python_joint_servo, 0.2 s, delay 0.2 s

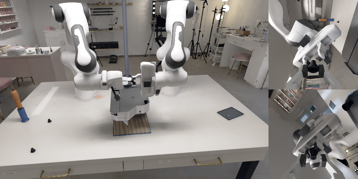R joints 3 3 19 139 108 76 -10, 479 -2 317, 0 100 0, -71 0 -71, 30. L joints 7 2 11 141 105 79 -55, 480 28 317, 0 -100 0, 0 0 -100, 22. Camera 1289 -27 695, -88 6 -47, 7 100 -2
right.servo_j([0.058, 0.058, 0.335, 2.434, 1.877, 1.324, -0.172])
right.gripper.move(0.030)
left.servo_j([0.127, 0.034, 0.200, 2.464, 1.828, 1.370, -0.955])
left.gripper.move(0.022)

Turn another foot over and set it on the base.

right.servo_j([0.008, -0.001, 0.283, 2.495, 1.777, 1.355, -0.193])
left.servo_j([0.098, -0.036, 0.171, 2.520, 1.742, 1.353, -0.972])
left.gripper.move(0.000)
